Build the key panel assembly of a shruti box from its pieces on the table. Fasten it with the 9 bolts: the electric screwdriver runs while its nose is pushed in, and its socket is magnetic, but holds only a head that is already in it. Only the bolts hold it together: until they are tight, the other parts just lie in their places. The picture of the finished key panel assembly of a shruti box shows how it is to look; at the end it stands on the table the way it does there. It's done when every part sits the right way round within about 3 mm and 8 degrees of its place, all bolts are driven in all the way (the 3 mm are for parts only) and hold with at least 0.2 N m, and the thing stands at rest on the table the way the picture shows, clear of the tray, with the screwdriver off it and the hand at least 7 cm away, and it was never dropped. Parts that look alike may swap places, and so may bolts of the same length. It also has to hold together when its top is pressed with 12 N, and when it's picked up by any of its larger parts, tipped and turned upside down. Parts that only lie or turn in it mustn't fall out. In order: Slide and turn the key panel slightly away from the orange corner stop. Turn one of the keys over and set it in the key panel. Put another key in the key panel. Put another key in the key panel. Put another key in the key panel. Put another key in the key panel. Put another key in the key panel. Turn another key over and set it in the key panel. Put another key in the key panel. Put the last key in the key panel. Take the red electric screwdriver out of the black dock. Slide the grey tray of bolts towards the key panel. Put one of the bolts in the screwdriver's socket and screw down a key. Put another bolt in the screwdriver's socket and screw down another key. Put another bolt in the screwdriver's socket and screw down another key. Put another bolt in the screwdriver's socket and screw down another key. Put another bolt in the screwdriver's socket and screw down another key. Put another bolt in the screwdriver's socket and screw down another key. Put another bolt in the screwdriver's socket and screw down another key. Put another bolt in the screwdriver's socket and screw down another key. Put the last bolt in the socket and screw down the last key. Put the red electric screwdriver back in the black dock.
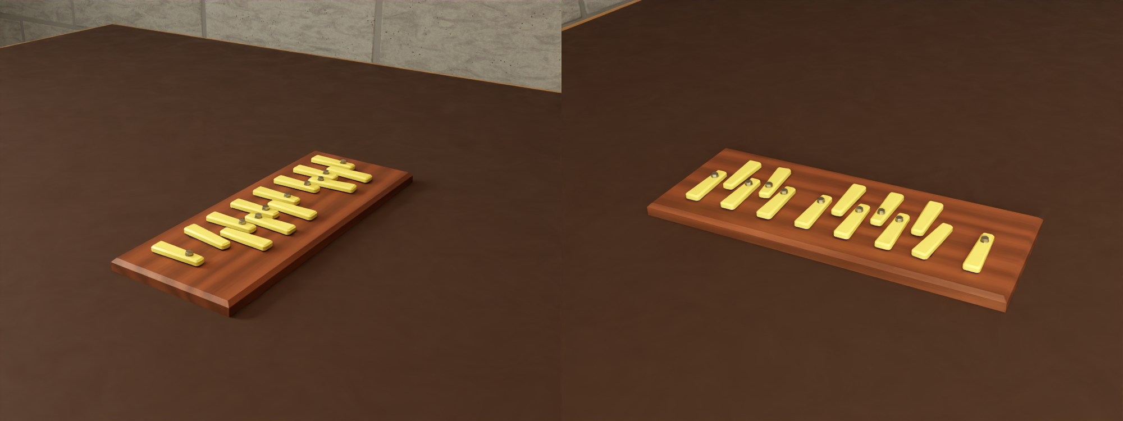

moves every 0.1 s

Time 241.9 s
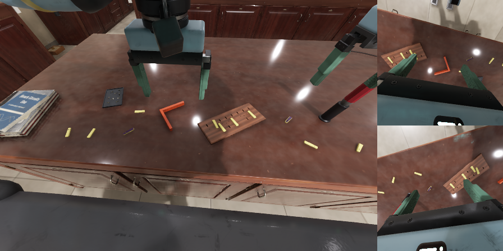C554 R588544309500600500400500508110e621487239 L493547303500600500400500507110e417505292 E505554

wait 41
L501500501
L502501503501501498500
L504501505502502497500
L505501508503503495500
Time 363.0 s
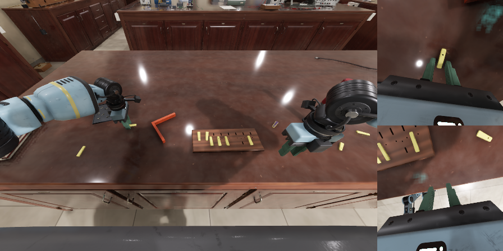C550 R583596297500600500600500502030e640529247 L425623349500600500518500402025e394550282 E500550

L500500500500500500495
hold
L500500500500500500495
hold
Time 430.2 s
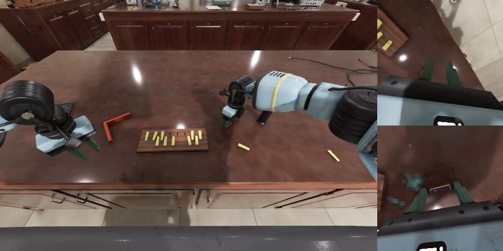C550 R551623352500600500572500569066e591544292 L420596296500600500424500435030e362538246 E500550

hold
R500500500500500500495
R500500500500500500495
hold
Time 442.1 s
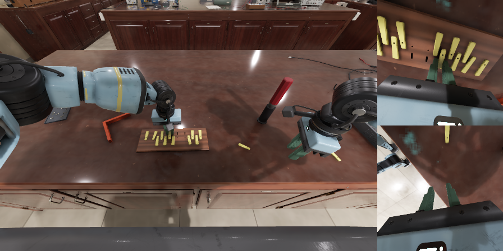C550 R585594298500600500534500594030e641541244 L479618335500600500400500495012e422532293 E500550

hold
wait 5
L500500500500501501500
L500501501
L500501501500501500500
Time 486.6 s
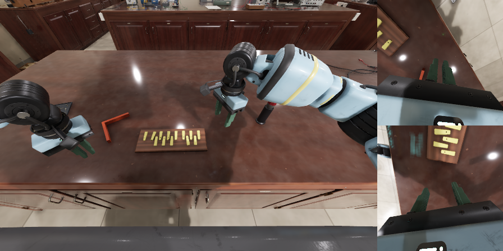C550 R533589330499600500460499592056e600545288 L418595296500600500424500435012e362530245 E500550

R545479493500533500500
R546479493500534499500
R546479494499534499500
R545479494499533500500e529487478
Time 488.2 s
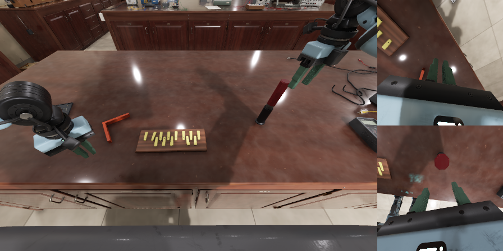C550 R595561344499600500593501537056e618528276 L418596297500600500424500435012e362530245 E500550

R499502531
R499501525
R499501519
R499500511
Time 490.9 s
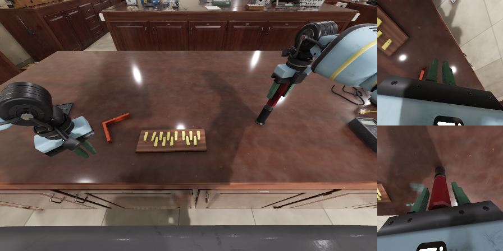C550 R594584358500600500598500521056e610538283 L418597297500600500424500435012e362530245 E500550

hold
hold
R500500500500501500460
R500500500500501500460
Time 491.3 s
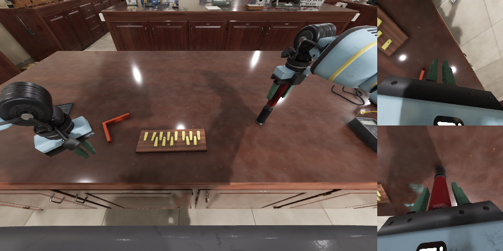C550 R594585358500600500598500521048e610538283 L418597297500600500424500435012e362530245 E500550

R500500500500500500460
R500500500500499500466
hold
hold
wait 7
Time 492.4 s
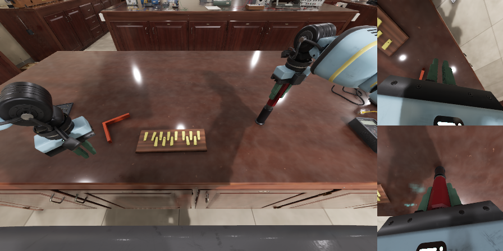C550 R594585358501600501598499521033e610538283 L418597297500600500424500435012e362530245 E500550

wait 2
R500497500
R500491499
R500481499
R500471500
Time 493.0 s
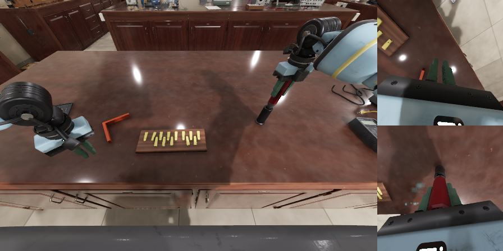C550 R594581358500600500598500521033e610536283 L418597297500600500424500435012e362530245 E500550

R500465500
R500462500
R500461500
R500464500
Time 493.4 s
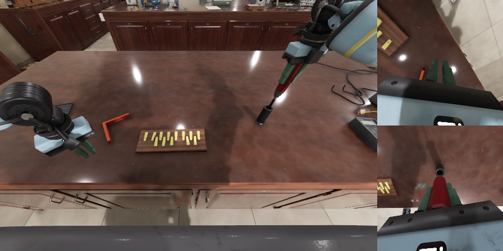C550 R594564358500600500598500522033e607529284 L418597297500600500424500435012e362530245 E500550

R500470500
R500477500
R500485500
hold
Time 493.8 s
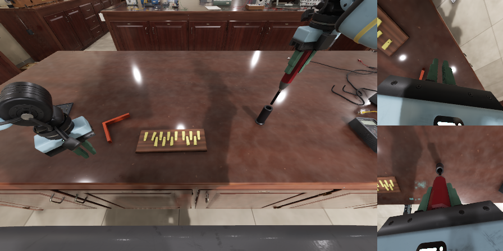C550 R594556358500600501598500522033e604524285 L418597297500600500424500435012e362530245 E500550

R499498500
hold
hold
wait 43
R500498496 L499501503500498500500
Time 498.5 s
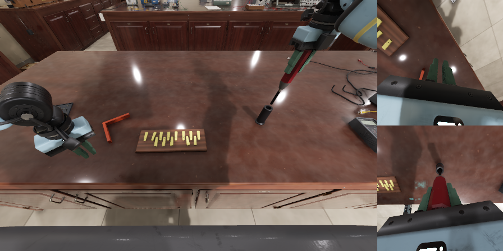C550 R594556358500600500598500522033e604524285 L418597297500600500424500435012e362530245 E500550

R500499490 L497502509500495500500
R501499483 L494504517500491500500
R501498476e525499483 L492506524500486500500
R500498470 L490508532500482500500e509498517
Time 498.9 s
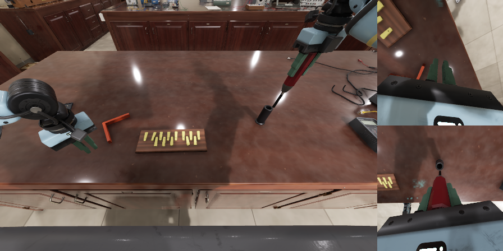C550 R594555351501600501598499522033e612524279 L416598303500600500433500425012e363530248 E500550

R500498462 L487510539500478500500
R499497459e532495470 L485510544501475500500
R500500457 L485513544500474500500
R499498460499501501500 L485511546500474500500
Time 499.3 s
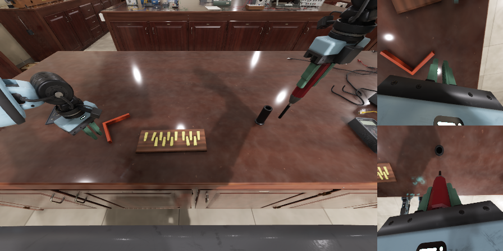C550 R594557337501600501598499522033e625524268 L410603319500600500459500409012e370530259 E500550

R500500465 L484513546500474501500
R499498472 L485512546501474501500
R500498479e510499485 L485512545501475500500
R500498486 L486511542501477500500
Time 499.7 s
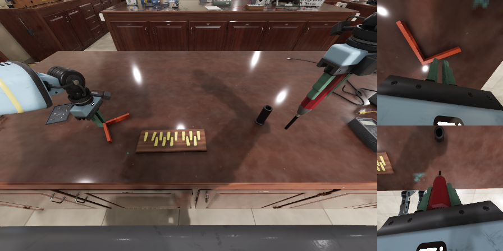C550 R594556322500600500598500521033e632525259 L403608341500600499502499400012e379533271 E500550

R500498494 L488510536501479500500
L490508530501483501500
L492507523500487501500
L495504515500492500500
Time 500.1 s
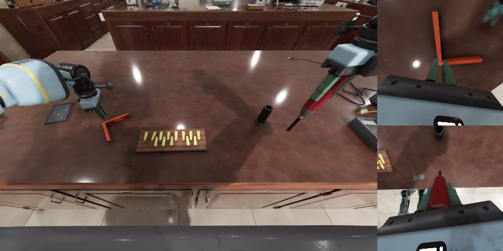C550 R594556320500600500598500521033e633525258 L399611355500600499528499404012e390538281 E500550

L497502506
hold
hold
L500500500
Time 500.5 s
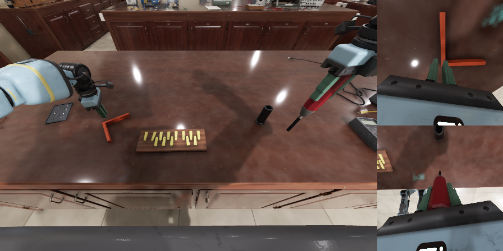C550 R594556320500600500598500521033e633525258 L398612356500600499530499405012e392539282 E500550

hold
B500501500
B500505500
B500509500
B500514500
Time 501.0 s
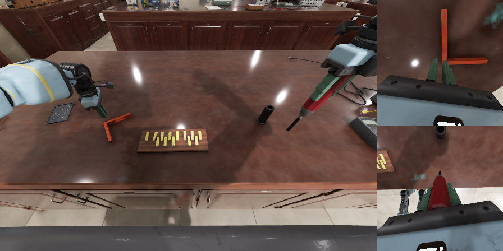C550 R594556320500600500598500521033e632525258 L398612356500600500530500405012e392539282 E500550

B500518500
B500522500
B500525500
B500528499
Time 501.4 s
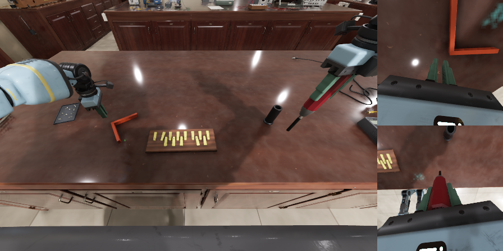C550 R594556320500600500598500521033e634525258 L398612356500600500530500405012e394539282 E500550

B500531499
B500534500
B500536500
B500537500
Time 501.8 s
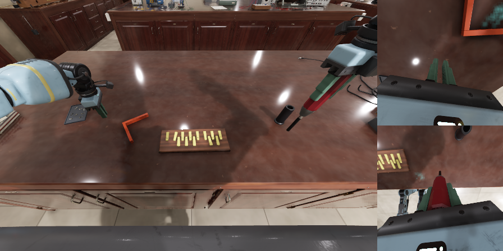C550 R594556320500600500598500521033e633525258 L398612356500600500530500405012e392539282 E500550

B500537500
B500537500
B500538499
B500537499
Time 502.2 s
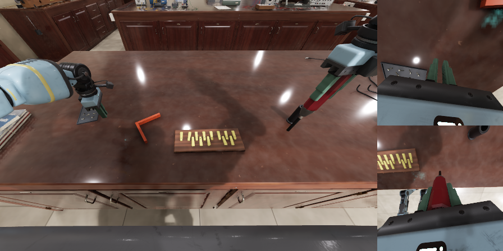C550 R594556320500600500598500521033e635525258 L398612356500600500530500405012e394539282 E500550

B500536500
B500534500
B500532500
B500529500
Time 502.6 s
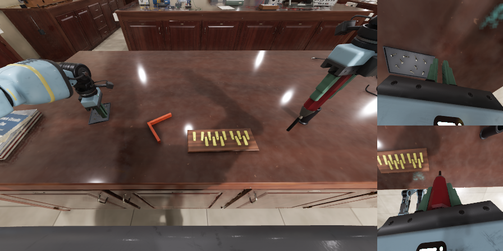C550 R594556320500600500598500521033e634525258 L398612356500600500530500405012e394539282 E500550

B500526500
B500522499
B500519500
B500515500
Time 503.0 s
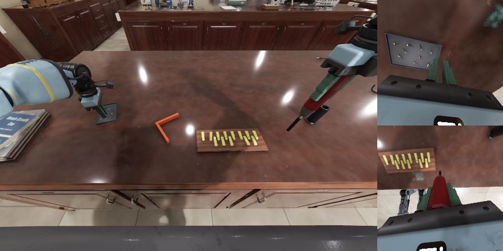C550 R594556320500600500598500521033e634525258 L398612356500600500530500405012e393539282 E500550

B500511500
B500506500
hold
hold
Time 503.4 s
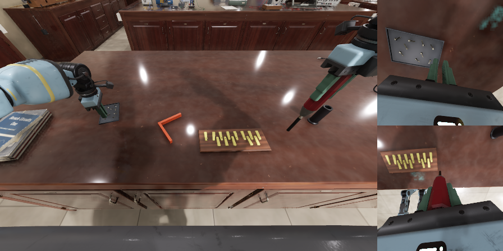C550 R594556320500600500598500521033e633525258 L398612356500600500530499405012e392539282 E500550

hold
hold
hold
hold
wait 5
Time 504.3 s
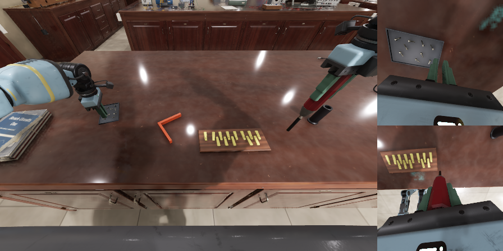C550 R594556320500600500598500521033e633525258 L398612356500600500530500405012e392539282 E500550

hold
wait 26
L499506500
L498512499
L498516499
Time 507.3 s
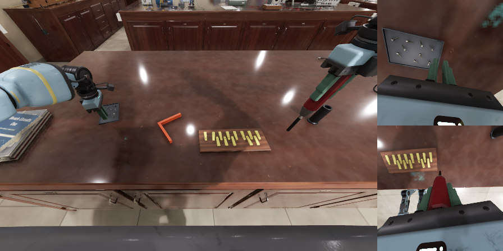C550 R594556320500600500598500521033e633525258 L397615356500600499530499405012e392541282 E500550

L498516499
L499515499
L499513500
L500510500
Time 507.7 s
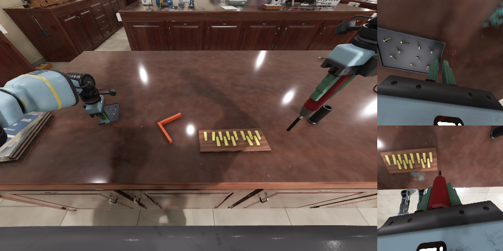C550 R594556320500600500598500521033e633525258 L397621356500600499530499405012e393544282 E500550

L500508500
L500504500
hold
L500500500500500500488
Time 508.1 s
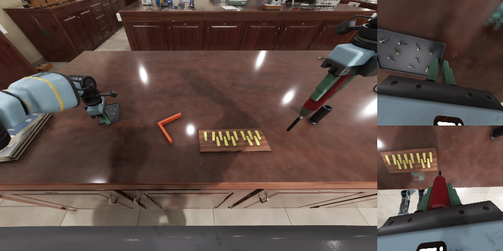C550 R594556320500600500598500521033e633525258 L397623356500600500530500405012e394546283 E500550

hold
hold
L500500500500500500500
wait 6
L501500499
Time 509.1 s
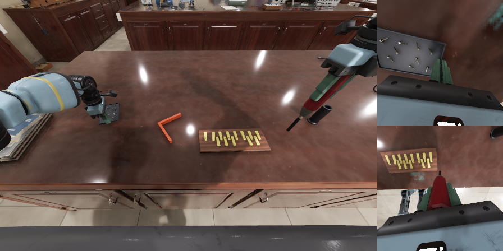C550 R594556320500600500598500521033e633525258 L397623356500600499531499405003e394546283 E500550

L504500496
L508500492
L512500487
L516500483
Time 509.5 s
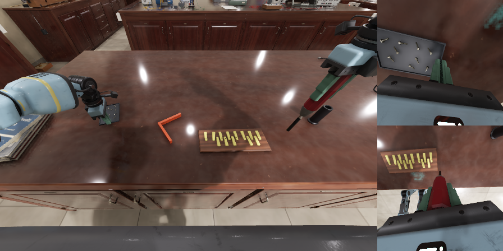C550 R594556320500600500598500521033e633525258 L399623354499600501531501405003e391544280 E500550

L518501480
L521501478
L524501475
L527501472
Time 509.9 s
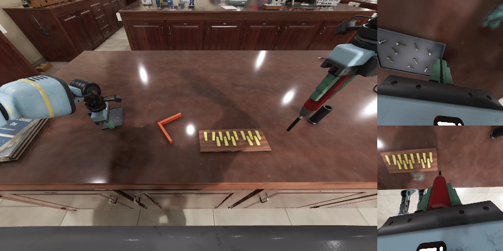C550 R594556320500600500598500521033e633525258 L405623347499600501531501405003e386541277 E500550

L528501471
L528500471e492492493
L528500471
L528500470
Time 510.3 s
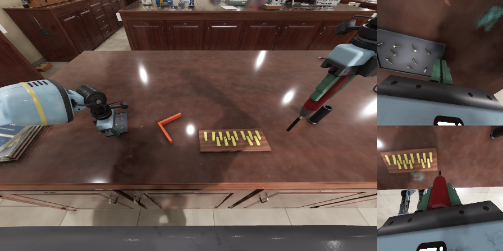C550 R594556320500600500598500521033e633525258 L417623335499600501531501405003e382538274 E500550

L528500470
L528500470
L527500471
L526500472
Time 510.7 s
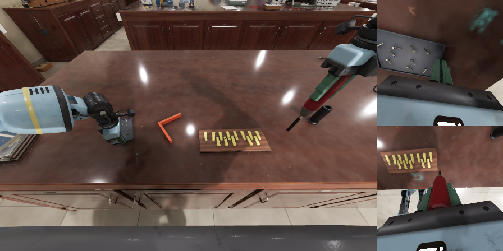C550 R594556320500600500598500521033e633525258 L427623324499600501531501405003e380537272 E500550

L523499476
L521499477e501496501
L516499483
L514499485
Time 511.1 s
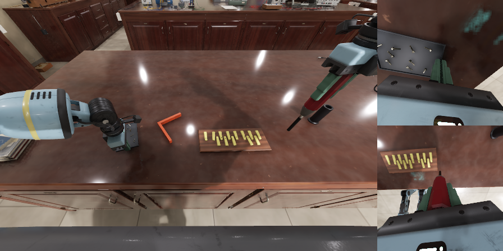C550 R594555320500600500598500521033e633525258 L435622316499600500531501405003e381535272 E500550

L512499488
L509499491
hold
hold
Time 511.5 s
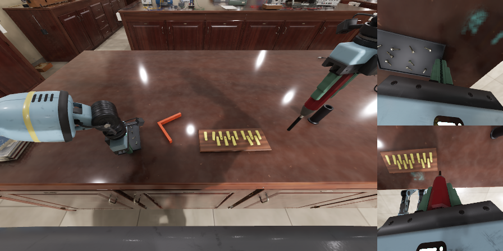C550 R594555320500600500598500521033e633525258 L438622313500600500531500405003e381535273 E500550

L502499498
hold
hold
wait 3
L501499499500501499514
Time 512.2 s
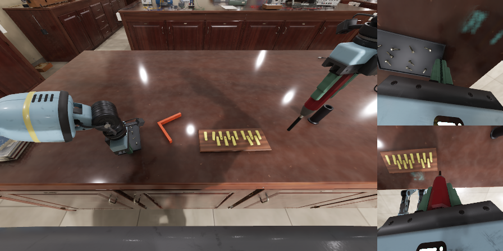C550 R594555320500600500598500521033e633525258 L438622313500600500531500405003e381535273 E500550

L501499499500501499511
hold
hold
R496499501 L500496500
